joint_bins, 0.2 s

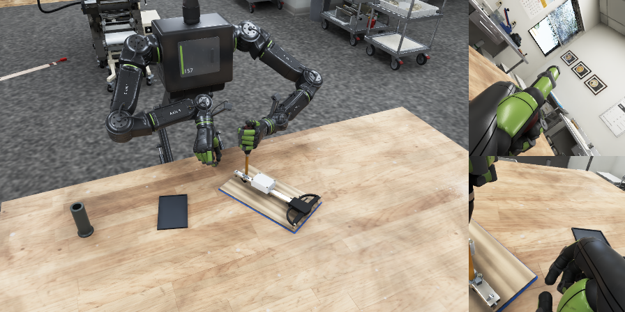R joints 60 27 -89 125 11 -106 131, 436 -51 64, 34 27 -90, 79 -61 11, 2, tips 18 35 106, 18 60 108, 6 43 74, -10 41 66, -21 39 59. L joints 52 42 -73 102 35 15 114, 482 -22 230, -18 -97 13, -98 17 -13, 0, tips 68 -95 79, 21 -39 76, 5 -32 67, -11 -30 64, -29 -45 75. Torso joints 357. Base. Camera 1402 -383 907, -73 30 -62, 37 93 1

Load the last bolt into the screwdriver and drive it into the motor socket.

128 128 128 128 128 128 128 4 128 128 128 128 128 128 128 128 128 128 128 128 128 128 128 128 128 128 128 128 128 128 0 128 128 128 128 128 128 128 128 128 128 128 128 128 128 128 128 128 128 128
